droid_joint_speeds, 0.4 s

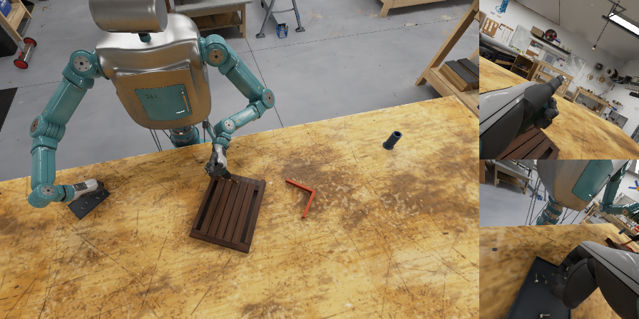R joints 50 47 -43 73 93 -104 -101, 425 -342 15, -13 -7 -99, -49 87 1, 0, tips 18 39 106, 19 52 108, 6 43 69. L joints 19 41 -32 128 -14 -38 124, 533 132 208, 56 -79 -26, -83 -53 -19, 0, tips 65 -96 80, 22 -32 67, 5 -29 65. Torso joints 254. Base. Camera 965 223 961, -54 6 -84, 14 99 -3

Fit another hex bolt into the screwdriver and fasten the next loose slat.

[0.02, -0.01, 0.01, -0.01, 0.02, -0.03, 0.04, 1.00, 0.000, 0.000, 0.000, 0.000, 0.000, 0.000, 0.000, 0.000, 0.000, 0.09, -0.01, -0.04, 0.04, 0.06, -0.10, -0.03, 1.00, 0.000, 0.000, 0.000, 0.000, 0.000, 0.000, 0.000, 0.000, 0.000, 0.001, 0.000, 0.000, 0.000]
